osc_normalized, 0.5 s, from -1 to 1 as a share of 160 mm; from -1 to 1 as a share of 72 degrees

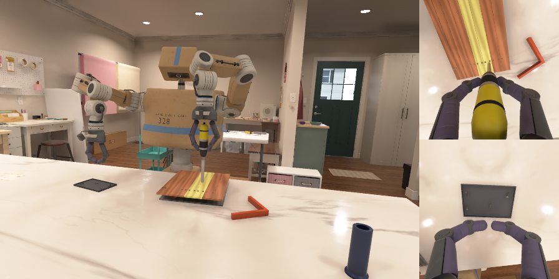R 430 -224 92, 0 0 -100, -19 -98 0, 6, tips 0 -11 130, 0 11 130. L 460 248 208, 0 1 -100, 9 100 1, 25, tips 0 21 146, 0 -21 146. Base. Camera 1324 480 378, -96 -23 -16, -24 97 4

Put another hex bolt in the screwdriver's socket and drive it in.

[-0.006, -0.005, -0.156, -0.003, -0.031, -0.026, 0.91, 0.000, 0.000, 0.000, 0.000, 0.000, 0.000, 0.000, 0.000, 0.000, 0.000, 0.000, 0.000, 0.83, 0.000, 0.000, 0.000, 0.000, 0.000, 0.000, 0.000, 0.000, 0.000]
